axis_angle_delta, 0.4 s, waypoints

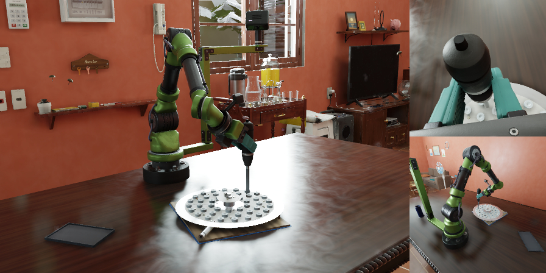R 372 53 933, -6 78 -62, 100 8 1, 36. Camera 1256 -786 1228, -77 60 -21, 62 79 -3

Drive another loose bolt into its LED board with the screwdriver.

position: 0.0 0.0 -0.3; rotation: -0.34 -0.23 -0.91 0.3; gripper: 2.7
